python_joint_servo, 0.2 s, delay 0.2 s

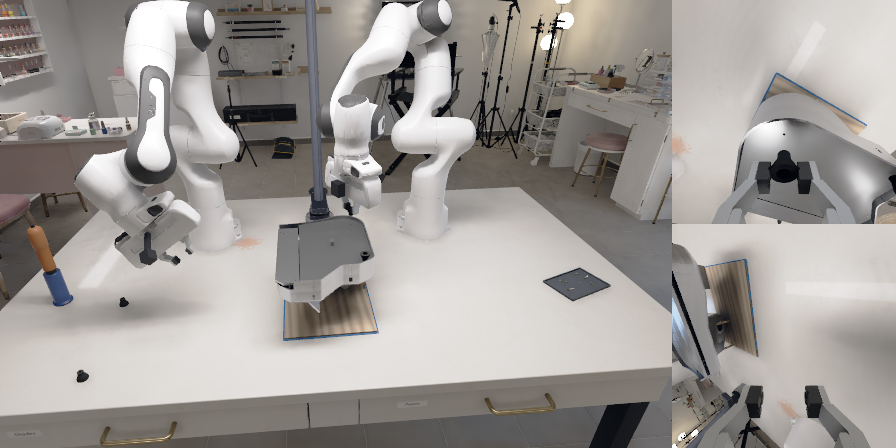R joints -14 -9 5 157 49 51 -49, 421 -345 170, 0 58 -81, 1 -81 -58, 36. L joints 5 -29 47 158 30 46 -32, 301 78 218, 0 -1 -100, 86 50 -1, 22. Camera 1289 -27 695, -88 6 -47, 7 100 -2
right.servo_j([-0.248, -0.155, 0.080, 2.739, 0.854, 0.886, -0.848])
right.gripper.move(0.036)
left.servo_j([0.096, -0.498, 0.824, 2.756, 0.524, 0.800, -0.565])
left.gripper.move(0.022)

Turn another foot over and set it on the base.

right.servo_j([-0.314, -0.092, 0.040, 2.780, 0.606, 0.651, -1.022])
right.gripper.move(0.039)
left.servo_j([0.081, -0.454, 0.859, 2.767, 0.507, 0.749, -0.551])
left.gripper.move(0.000)
